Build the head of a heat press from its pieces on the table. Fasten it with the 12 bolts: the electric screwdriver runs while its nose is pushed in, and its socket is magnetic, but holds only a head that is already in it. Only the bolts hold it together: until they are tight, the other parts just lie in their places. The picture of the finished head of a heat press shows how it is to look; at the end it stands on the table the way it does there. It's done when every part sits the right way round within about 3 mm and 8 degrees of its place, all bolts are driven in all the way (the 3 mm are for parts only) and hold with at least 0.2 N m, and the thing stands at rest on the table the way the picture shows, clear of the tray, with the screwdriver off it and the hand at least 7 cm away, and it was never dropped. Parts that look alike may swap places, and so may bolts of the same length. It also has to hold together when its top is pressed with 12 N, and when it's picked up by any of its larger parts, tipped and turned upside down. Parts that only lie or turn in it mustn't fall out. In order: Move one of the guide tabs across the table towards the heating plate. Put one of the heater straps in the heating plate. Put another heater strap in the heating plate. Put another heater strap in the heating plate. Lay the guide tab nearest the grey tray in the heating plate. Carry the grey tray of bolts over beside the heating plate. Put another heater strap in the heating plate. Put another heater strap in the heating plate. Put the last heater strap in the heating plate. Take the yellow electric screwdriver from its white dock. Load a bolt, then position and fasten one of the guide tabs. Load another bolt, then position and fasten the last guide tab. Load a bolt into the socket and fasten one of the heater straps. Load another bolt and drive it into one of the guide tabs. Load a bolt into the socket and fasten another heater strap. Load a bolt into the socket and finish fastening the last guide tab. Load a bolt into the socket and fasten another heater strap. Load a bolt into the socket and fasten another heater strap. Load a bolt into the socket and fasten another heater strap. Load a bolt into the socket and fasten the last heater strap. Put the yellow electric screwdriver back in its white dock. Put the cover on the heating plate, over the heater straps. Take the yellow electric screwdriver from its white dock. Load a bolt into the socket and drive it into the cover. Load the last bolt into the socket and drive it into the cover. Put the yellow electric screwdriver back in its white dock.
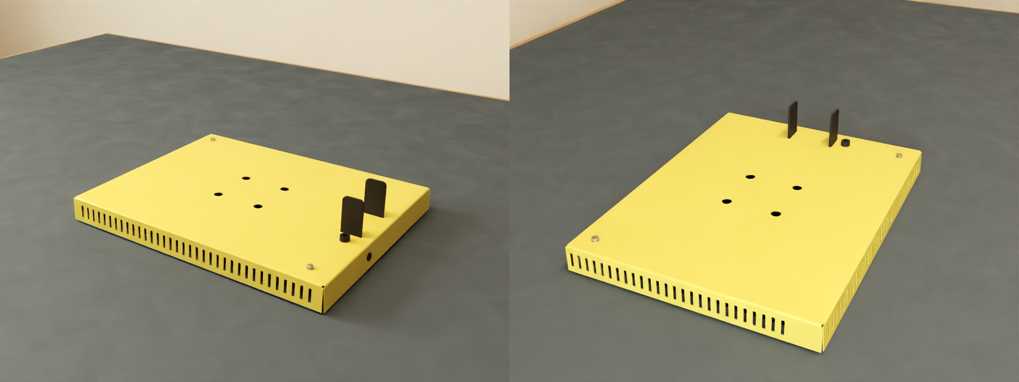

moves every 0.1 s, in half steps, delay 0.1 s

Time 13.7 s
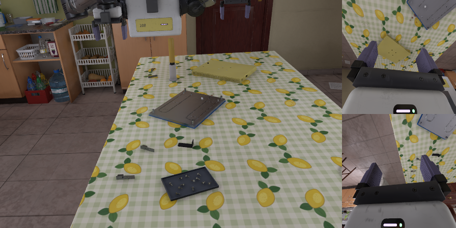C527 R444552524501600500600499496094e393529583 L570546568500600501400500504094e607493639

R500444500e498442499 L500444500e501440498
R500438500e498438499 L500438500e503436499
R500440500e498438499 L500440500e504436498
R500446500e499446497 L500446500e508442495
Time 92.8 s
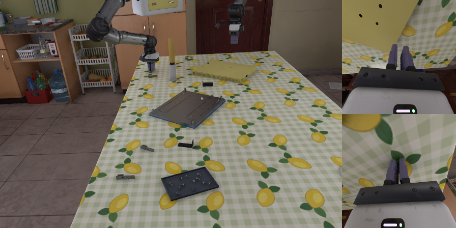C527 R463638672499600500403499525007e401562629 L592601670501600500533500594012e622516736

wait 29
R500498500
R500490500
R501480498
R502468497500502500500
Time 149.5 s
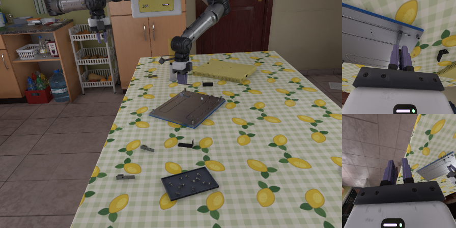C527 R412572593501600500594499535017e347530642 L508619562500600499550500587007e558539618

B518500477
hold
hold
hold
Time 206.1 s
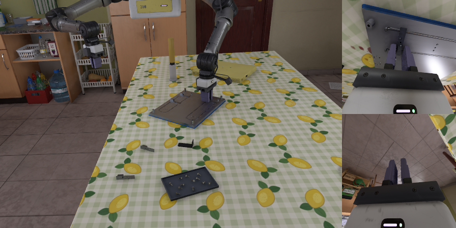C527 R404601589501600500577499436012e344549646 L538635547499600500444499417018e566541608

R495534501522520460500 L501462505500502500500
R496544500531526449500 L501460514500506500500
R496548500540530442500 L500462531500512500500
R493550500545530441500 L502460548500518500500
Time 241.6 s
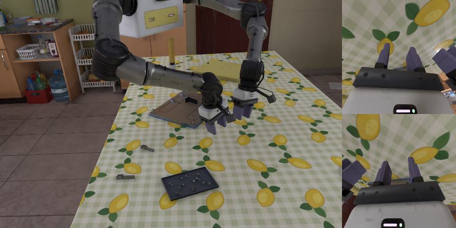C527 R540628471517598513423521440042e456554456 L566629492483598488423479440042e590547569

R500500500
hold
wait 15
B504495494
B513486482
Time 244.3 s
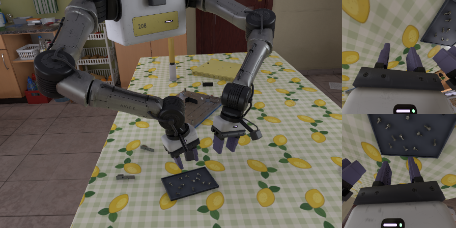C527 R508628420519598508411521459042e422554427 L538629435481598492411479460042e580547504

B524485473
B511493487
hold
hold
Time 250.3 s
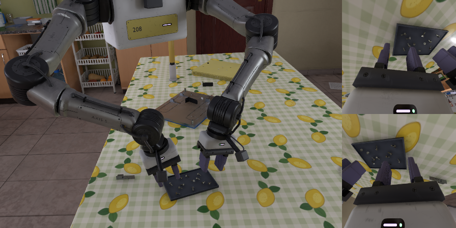C527 R496629406520598507408521467042e412554419 L527629417480598494408479468042e575547482

R498538503 L488536500
R502532504 L493532500
R503520502 L497522498
R505508503 L495510497
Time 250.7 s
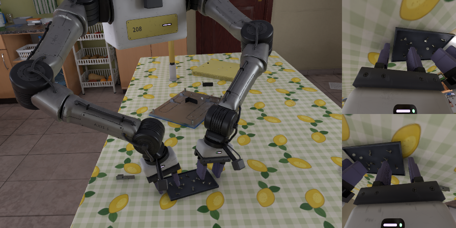C527 R496636406520598507408521467042e413558421 L525636417480598494408479468042e571552482

R508502502 L493504496
R511502505 L489504495
R512502503 L487504494
R512502503 L484502495
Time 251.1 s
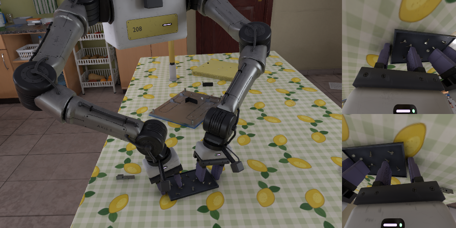C527 R497637407520598507408521467042e415559421 L525637417481598494408480467042e570553482

R514502504 L484502495
R514502504 L481502496
R517502506 L478502494
R519502507 L476502493
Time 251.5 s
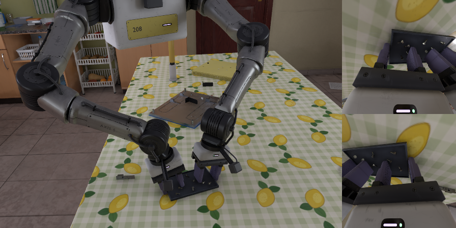C527 R498637407518598507407519468043e416559421 L524637416482598495407481467044e568553481

R519502507
hold
hold
hold
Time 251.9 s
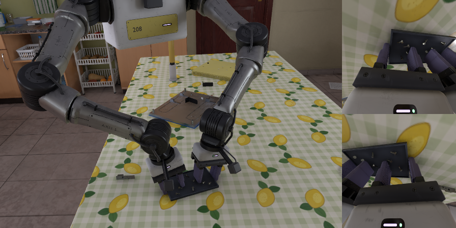C527 R499637407517598506407518468044e417559420 L524637416483598496407483467044e567553481

hold
L476500493
hold
hold
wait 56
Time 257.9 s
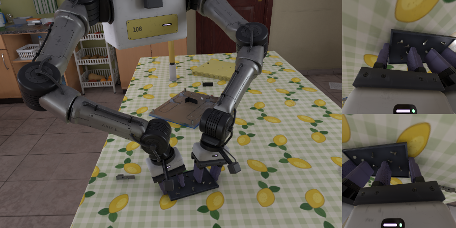C527 R499637407517598506407518468044e417559420 L524637416483598496407483467045e567553481

hold
hold
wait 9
R521500508
R525496508 L470496491
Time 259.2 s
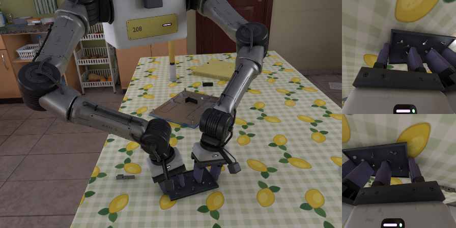C527 R499637407517598506407518468044e417559420 L524637416483598496407483467045e567553481

R527488509 L468488490
R527476509 L468476490496500507507
R529464510502498489507 L473464491e504478493
R537462513 L480464495
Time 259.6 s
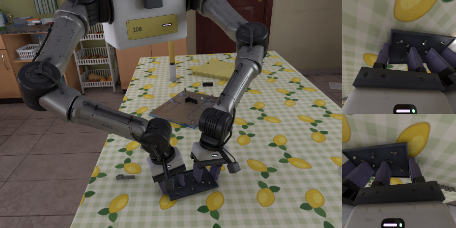C527 R498636407516599506407517468045e417558420 L523636416484599496407483467045e567552480

R546470521503500490500 L488470500497502510500
R555480529502502492500 L497480510497504510500
R564486537502502492500 L509488517497504510500
R576488544503504490500 L521492527498506508500
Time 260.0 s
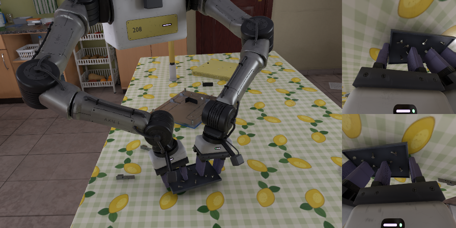C527 R502632409516599505406517469046e419557419 L526631418484599495407483469046e572548481

R587488550502506489500e559508503 L532492531498508508500e551490528
R595490555502506489500 L541492537497508510500
R601490557502506489500 L544494539498508511500
R602490559501508491500 L545494541499510509500e555492540
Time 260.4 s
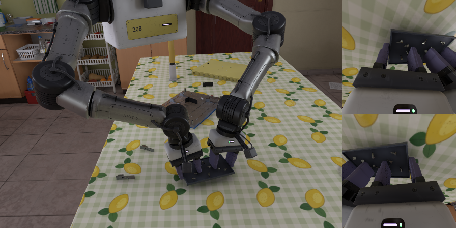C527 R513632417516599505405517473046e428559420 L538631425483599496405483473045e584546488

R602488559501508491500 L543494540498510508500
R601488557502508489500 L542492539499510509500
R604488556502508489500 L542494539499510509500
R604486556502508489500 L543494540498510511500e542494546
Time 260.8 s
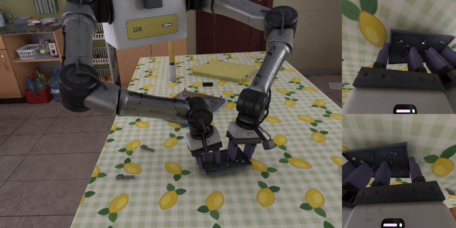C527 R528632428516599504404516478046e443562423 L554631434483599497404483478046e596544497

R606484557500508488500 L544496543498510511500
R604484556500508488500 L541496541498510511500
R600486556500510488500 L537498539499510509500
R594486552500508488500 L530496535499510509500
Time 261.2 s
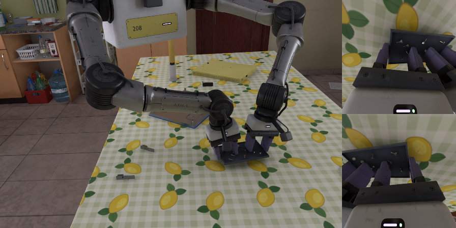C527 R542632437516599503403517483046e458564429 L568631442483599497403483483046e605542508

R587486546500508488500 L524496531499510509500e524496533
R575486538500506488500e556498527 L512496526500508512500
R562486528500504488500 L502496520500506512500
R551484519 L490494513
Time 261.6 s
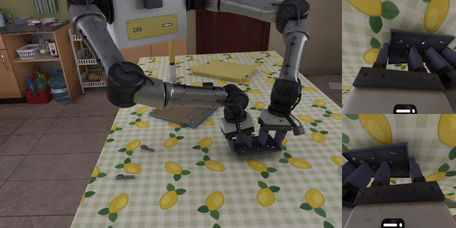C527 R555632446516599502402516488047e470566435 L581631450484599498402484488046e611540516

R541486513499504490500 L480498506
L472498500
R528486503502502489500 L469498497501504510500
hold
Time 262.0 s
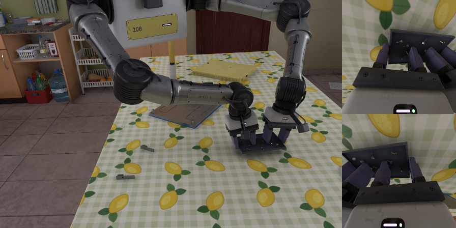C527 R559632450516599501402516489046e474565437 L585631453483599499402483489046e613540519

L467496496498504511500
hold
hold
hold
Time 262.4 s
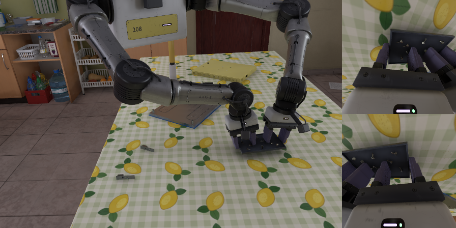C527 R559632450516599502402517489046e474565437 L585630453483599499402483489046e613540519

hold
hold
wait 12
B500500502
B500500508
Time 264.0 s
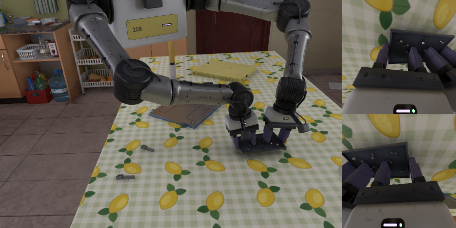C527 R559632450516599502402517489046e474565437 L585630453483599499402483489046e613540519

B500500518
B500500530
B500500541
B499500551
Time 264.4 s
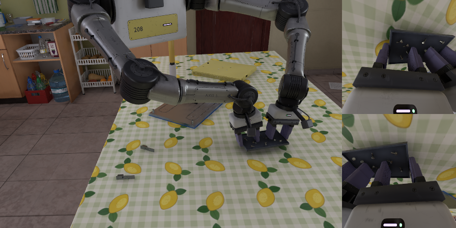C527 R565632455516599503403517483046e479565437 L590630460483599498403483483046e614540526

R528486508502502489500 B499500560
B500500567
B500500573
B500500578
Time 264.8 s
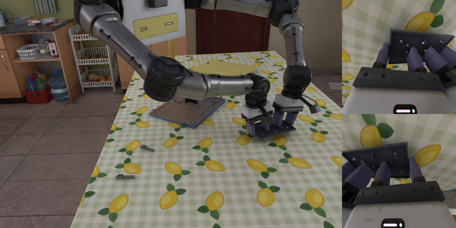C527 R579632473516599506407516466046e496565440 L603631483484599495407483466046e614540549

B500501582
B500501583
B499500582
B500500580
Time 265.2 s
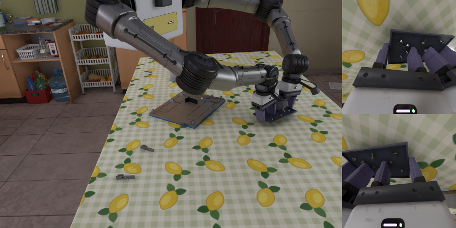C527 R593632500514599509418517445046e520565448 L614630515486599491418483445046e609540582

B500500577
B500500572
B500500565
B500500558
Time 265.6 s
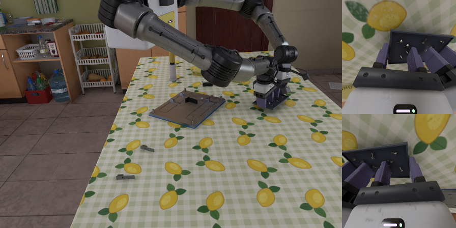C527 R599632527511599512432517429046e540565460 L617630546488599488432483429046e597540611

B500500549
B500501539
B500501528
B500500517
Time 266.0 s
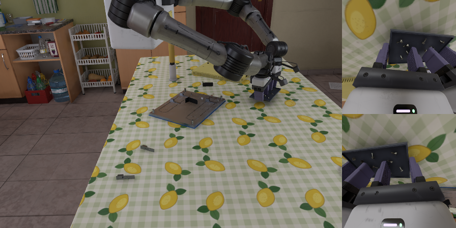C527 R600632544510599513442517420046e551565471 L615631565490599487442483420046e585540629

R516486519
hold
hold
hold
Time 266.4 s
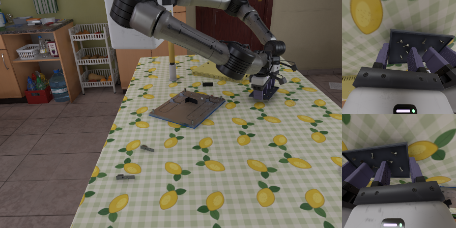C527 R600632546509599514444517419046e553565473 L614631568490599486444483419046e583540632

hold
hold
hold
hold
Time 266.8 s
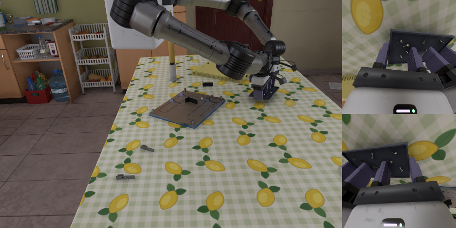C527 R600632546509599514443517419046e553565473 L614631568490599486444483419046e583540632

hold
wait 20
R516486524 L480498476
R516484528505502496500 L479498480490504508500
R515484533 L480498483488504509500
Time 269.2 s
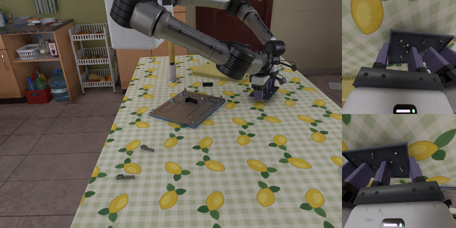C527 R600632546509599513444516419046e553565473 L614631568490599486444483419046e583540632

R516488531505504496500 L480502483
R517498526 L480510479490504508500
R515506521 L479518473
R515512518 L480522471
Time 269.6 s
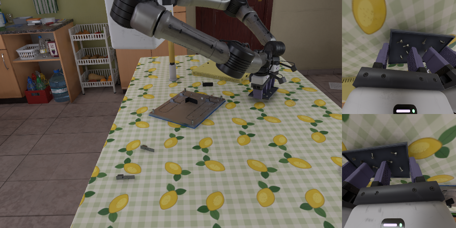C527 R600632548508599511443514419046e554565476 L614632570488598485443481420046e582541633

R516512519 L482520472
R517508522 L481518474
R517502522 L481512474
R515496521
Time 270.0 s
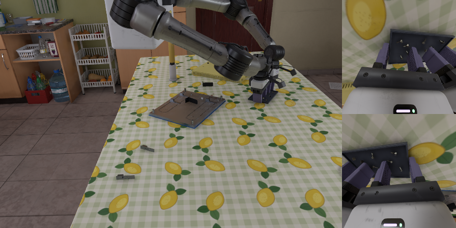C527 R600637548508599511443514419046e553567478 L614637569488598484443480420046e582544632

hold
hold
hold
hold
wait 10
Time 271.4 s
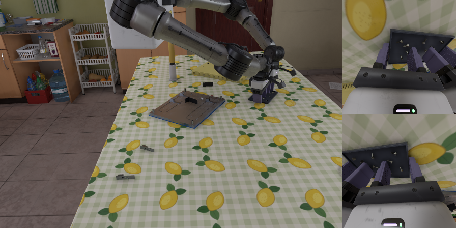C527 R600638548508599511443514419046e552568478 L614637570488598485443480420046e582545632

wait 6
L481500474
R511492516 L485500479
R508490510 L489500484
R504490505 L492500490
R502490501 L498498496
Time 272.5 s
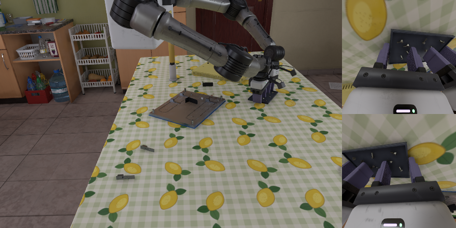C527 R600637548509599513442516420044e552568477 L615637570487598483443479420044e582545632

R499490495 L501498503
R495492490 L505498508
R496496491500500500500
R498500496
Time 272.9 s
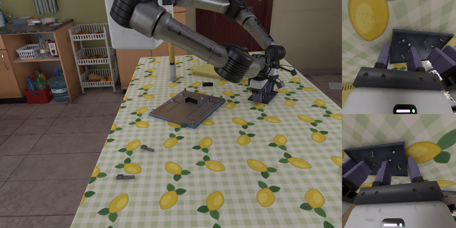C527 R599636546511598515442518420042e552568473 L615637571485597481443476421042e581546633

hold
hold
L500500500
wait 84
R500496500 L500496500
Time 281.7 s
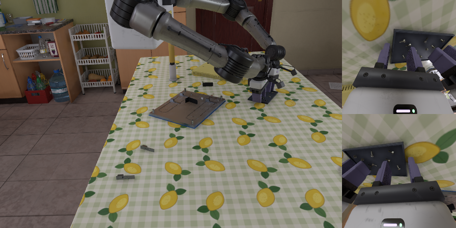C527 R599636546511598515442518420042e552568473 L615637571485597481443476421042e581546633

R499486497 L502490501
R499474495 L503478502
R497460493 L504466505
R494460494 L503462507e501472514
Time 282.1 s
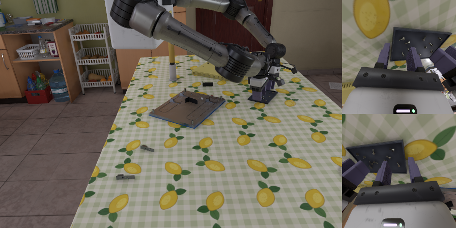C527 R598632546511598515442518420042e552567472 L616634571485597481443476421042e581545634

R494472494500502500500 L503468507
R492486486502510501500 L500472507501502498500
R487496471502520504500 L493470508503506495500
R480502448506534506505 L486462512507510492500
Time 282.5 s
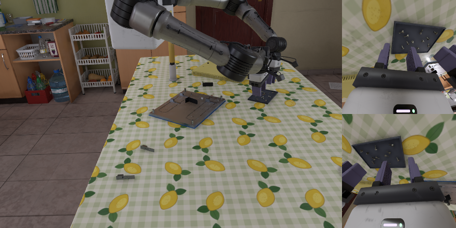C527 R597627543511598515439519423042e553564467 L616627573486597482442477422042e581540637

R471504429508548507500 L480448518508514491500
R465502411509558508500e462512409 L474434524512520488500
R461502402510566511500 L472422527514522488500
R463500398512570512497 L475422527514522488500e486442531
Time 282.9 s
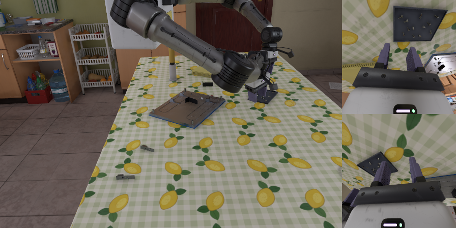C527 R590627528512598516415518451047e547567453 L611615577492599490432487428042e579532643

R462500397512574512500e434516409 L477432526513518489500
R461498399512572512500 L481452519510514492500e489464519
R457500397511572513500e426516413 L486474512508510495500
R462492393511572513500 L495482504e499482502
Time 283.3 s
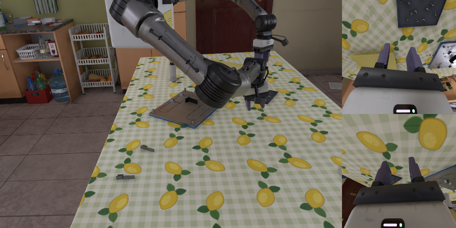C527 R583627509512598518401513496044e533569433 L607603582498600498424498435042e576523649

R461500390512572514500e418506420 L499498502
R462494393513572513500 Le502492497
R458506395512572514500e415496432
R460500396512572514500 Le502492497
